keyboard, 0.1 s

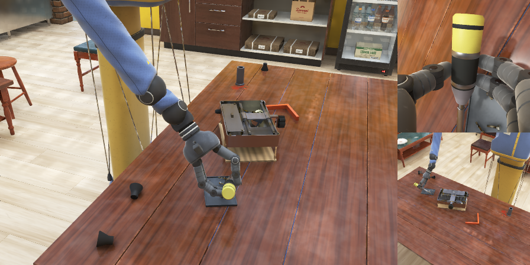R 91 675 907, 60 71 -37, -79 60 -13, 31, tips 0 -26 177, 15 27 178, -15 27 178. Base. Camera 757, 0 48 87, 100 -1 0

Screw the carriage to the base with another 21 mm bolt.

> d2 r2 x15
